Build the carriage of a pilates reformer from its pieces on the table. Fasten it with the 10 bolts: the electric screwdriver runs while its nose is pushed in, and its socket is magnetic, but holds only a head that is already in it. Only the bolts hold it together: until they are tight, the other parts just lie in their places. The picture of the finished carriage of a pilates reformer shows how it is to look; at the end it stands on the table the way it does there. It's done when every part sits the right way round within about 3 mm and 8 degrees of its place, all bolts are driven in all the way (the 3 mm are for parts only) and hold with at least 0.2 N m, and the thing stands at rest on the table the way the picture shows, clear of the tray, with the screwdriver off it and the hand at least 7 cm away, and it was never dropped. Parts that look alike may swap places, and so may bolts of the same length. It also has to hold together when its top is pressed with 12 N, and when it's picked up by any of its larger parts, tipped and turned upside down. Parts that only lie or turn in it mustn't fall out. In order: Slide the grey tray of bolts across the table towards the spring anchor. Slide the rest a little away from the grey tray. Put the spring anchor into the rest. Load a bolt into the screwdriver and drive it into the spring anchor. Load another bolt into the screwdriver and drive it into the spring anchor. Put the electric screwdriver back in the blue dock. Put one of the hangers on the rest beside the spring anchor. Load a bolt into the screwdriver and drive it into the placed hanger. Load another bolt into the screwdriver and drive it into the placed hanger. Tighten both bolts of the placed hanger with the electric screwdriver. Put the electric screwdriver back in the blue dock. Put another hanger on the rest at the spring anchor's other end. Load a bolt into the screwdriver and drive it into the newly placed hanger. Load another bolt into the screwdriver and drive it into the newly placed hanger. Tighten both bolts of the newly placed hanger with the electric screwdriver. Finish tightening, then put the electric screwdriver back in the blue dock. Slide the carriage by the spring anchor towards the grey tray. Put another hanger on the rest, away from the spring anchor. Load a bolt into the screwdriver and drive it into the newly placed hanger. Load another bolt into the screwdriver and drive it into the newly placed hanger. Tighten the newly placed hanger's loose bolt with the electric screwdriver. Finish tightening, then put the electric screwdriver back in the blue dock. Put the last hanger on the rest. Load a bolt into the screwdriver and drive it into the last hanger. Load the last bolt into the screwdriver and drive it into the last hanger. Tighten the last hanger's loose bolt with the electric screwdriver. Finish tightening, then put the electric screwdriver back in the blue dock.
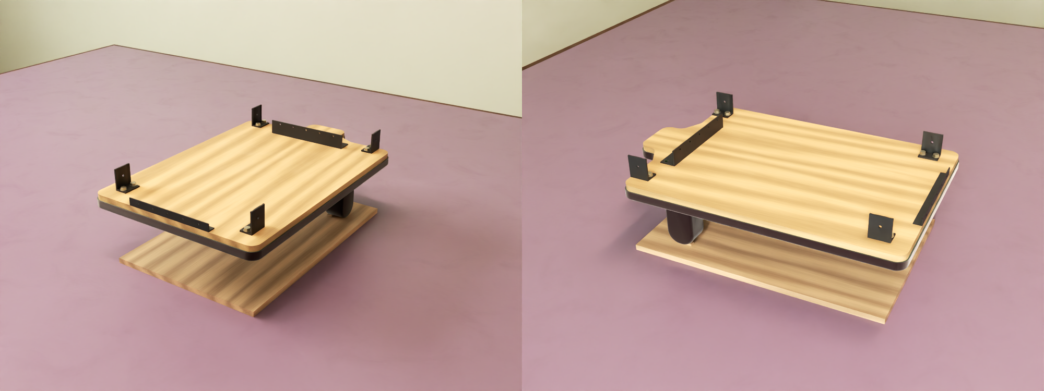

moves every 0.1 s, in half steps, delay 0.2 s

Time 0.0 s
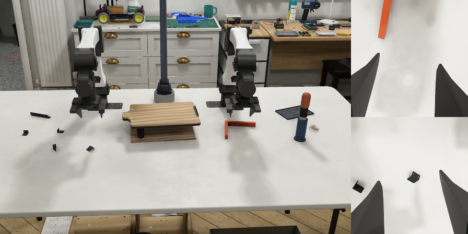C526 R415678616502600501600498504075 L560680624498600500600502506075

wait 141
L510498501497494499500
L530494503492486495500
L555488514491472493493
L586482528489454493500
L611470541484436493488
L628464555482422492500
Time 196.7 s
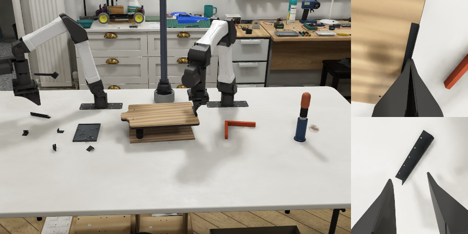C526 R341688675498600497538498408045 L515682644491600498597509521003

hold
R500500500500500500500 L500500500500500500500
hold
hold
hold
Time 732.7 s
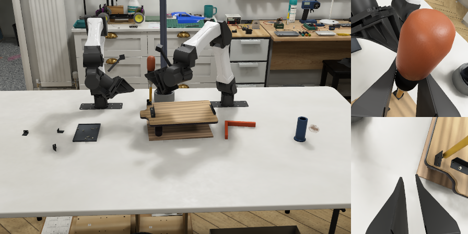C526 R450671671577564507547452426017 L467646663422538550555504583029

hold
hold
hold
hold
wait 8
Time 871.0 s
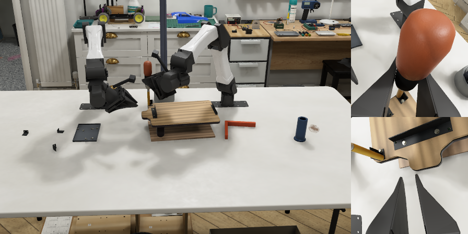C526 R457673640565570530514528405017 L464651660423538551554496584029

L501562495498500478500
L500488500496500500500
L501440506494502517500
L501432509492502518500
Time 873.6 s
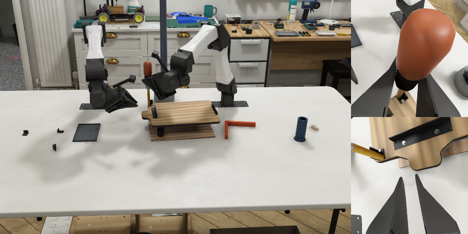C526 R457673640565570530514528405017 L464651660423538552554496584029

L501528502496500489500
L502456511494502513500
L504434514491502520500
L505432516491502520500
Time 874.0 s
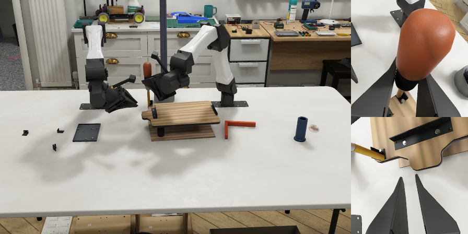C526 R457673640565570530514528405017 L464652660424539551554495584029

hold
hold
hold
hold
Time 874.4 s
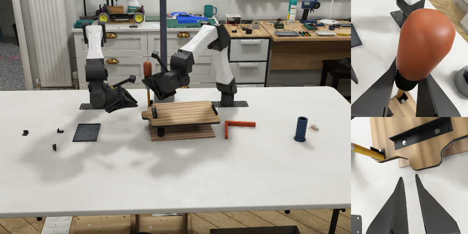C526 R457673640565570530514528405017 L464650660423538551554496584029

hold
hold
hold
hold
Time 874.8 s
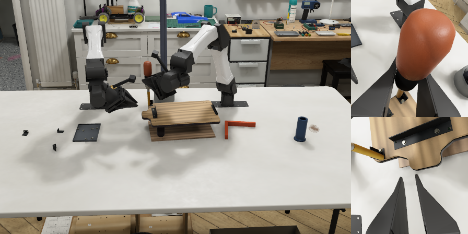C526 R457673640565570530514528405017 L464650660423538551554496584029

hold
hold
hold
hold
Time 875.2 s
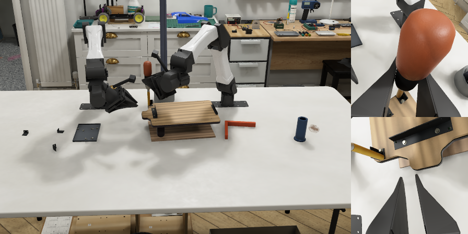C526 R457673640565570530514528405017 L464650660423538551554497584029

hold
hold
L504446514
L501484509499502505500
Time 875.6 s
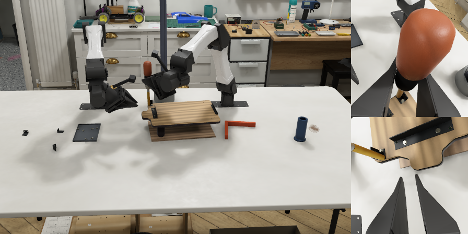C526 R457673640565570530514528405017 L464650660423538551554497584029

L498538501503500489500
L499574498505500476500
L503600498504498467500
L503606498505498465500
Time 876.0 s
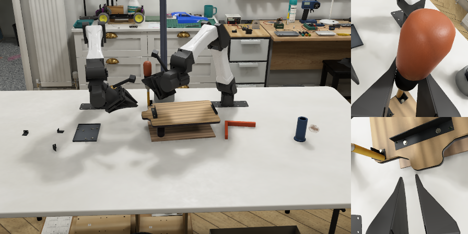C526 R457673640565570530514528405017 L464651660423539551554497584029

hold
L505542504501500486500
L503464512496502509500
L505438516495502519500
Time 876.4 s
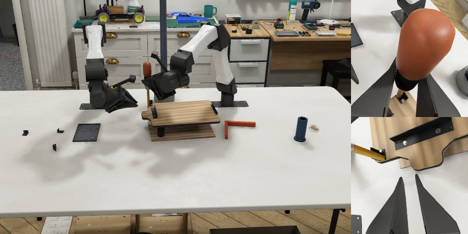C526 R457673640565570530514528405017 L464652660423539551554496584029

L505436516
hold
hold
hold
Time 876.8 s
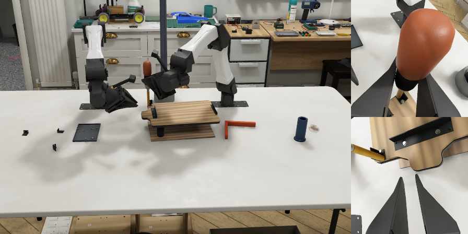C526 R457673640565570530514528405017 L464650660423538551554497584029

L504446514496502516500
hold
hold
hold
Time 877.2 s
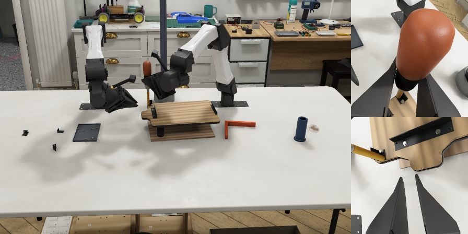C526 R457673640565570530514528405017 L464650660423538551554498584029

hold
hold
hold
hold
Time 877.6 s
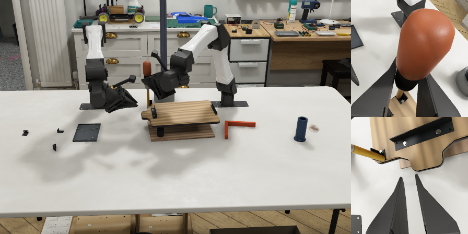C526 R457673640565570530514528405017 L464650660423538550554498584029

hold
hold
hold
hold
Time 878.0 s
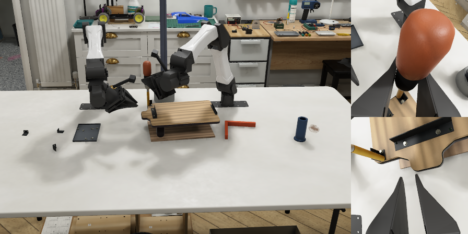C526 R457673640565570530514528405017 L464650660423538550554498584029

hold
L505454513497502514500
L503500505500502500500
L501550497504500484500
